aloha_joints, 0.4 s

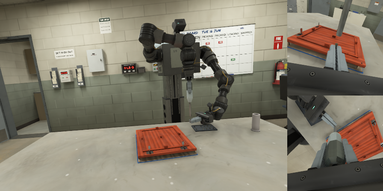R joints 105 21 -111 106 -71 9 111, 504 -155 300, 1 1 -100, 89 -46 0, 34. L joints 46 4 -108 49 24 35 -119, 503 -145 97, 11 -99 -7, -99 -11 0, 2. Torso joints 846. Base. Camera 1255 -586 428, -97 18 -16, 20 98 -9
[0.801, 0.065, -1.880, 0.861, 0.410, 0.602, -2.072, 0.02, 1.831, 0.366, -1.941, 1.851, -1.232, 0.152, 1.941, 0.31, 0.846, 0.000, 0.000, 0.000]

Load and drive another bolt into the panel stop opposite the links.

[0.794, 0.060, -1.878, 0.845, 0.412, 0.613, -2.073, 0.03, 1.788, 0.360, -1.970, 1.839, -1.199, 0.108, 1.933, 0.22, 0.849, 0.000, 0.000, 0.000]
